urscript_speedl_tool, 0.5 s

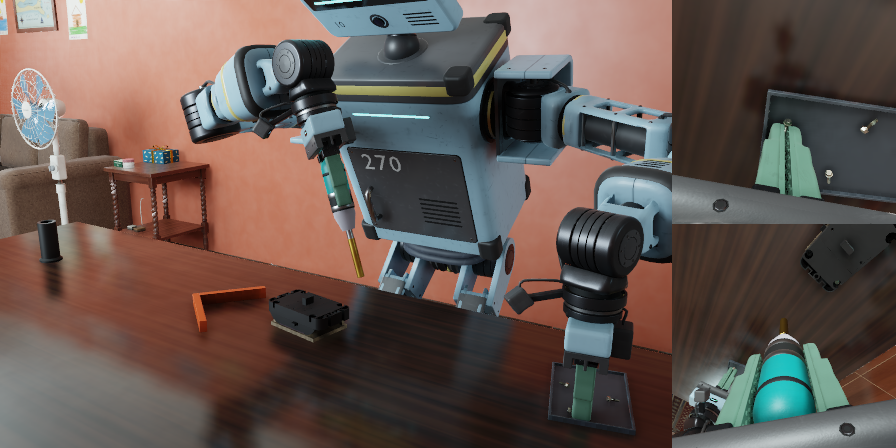R 5 188 893, 26 94 -24, -16 28 95, 35. L 296 399 665, 0 100 0, 43 0 90, 2. Base. Camera 414, 0 25 97, 100 1 0

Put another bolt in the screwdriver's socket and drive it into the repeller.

speedl(in_tool([0.000, 0.000, 0.000, 0.00, 0.00, 0.00]), a=5) # right
rq_move(255) # right
speedl(in_tool([0.009, 0.005, -0.048, -0.06, 0.17, 0.05]), a=5) # left
rq_move(255) # left
set_base([0.000, 0.000, 0.000])
